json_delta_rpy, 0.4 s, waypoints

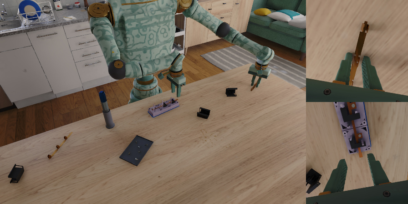R 352 39 847, 0 3 -100, -100 -8 0, 39. L 444 571 773, 0 0 -100, -92 -40 0, 20. Base. Camera 1122 -447 1517, -71 31 -63, 44 90 -5

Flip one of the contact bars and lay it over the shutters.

{"right": {"position": {"x": 0.0, "y": 0.2, "z": 0.0}, "rotation": {"roll": 0.0, "pitch": -0.1, "yaw": 0.0}}, "left": {"position": {"x": 0.4, "y": 0.5, "z": 0.5}, "rotation": {"roll": 0.0, "pitch": 0.1, "yaw": 0.0}, "grip": 0.11}}
